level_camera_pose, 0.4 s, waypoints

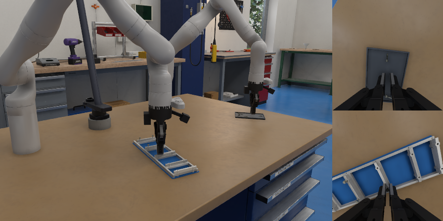R -17 359 860, 0 100 0, 11 0 -99, 6. L 454 366 1386, 0 100 0, -10 0 -99, 10. Camera 408, 0 26 96, 100 -1 0
R496590465500600500511500401006 L614592597500600500490500401010

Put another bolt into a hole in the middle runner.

R496590465500600500511500401000 L614591597500600500490500401010
